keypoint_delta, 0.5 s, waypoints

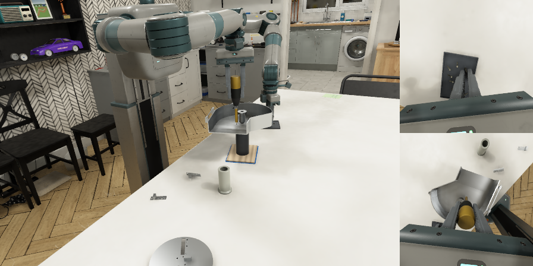R 112 299 976, 1 100 1, -99 1 10, 36. L 306 548 1242, 0 100 0, 14 0 -99, 9. Base. Camera 563, -3 42 91, 100 8 0

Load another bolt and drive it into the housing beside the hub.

R500509500464500503536500496 L500500500499500509501500491 B500500500
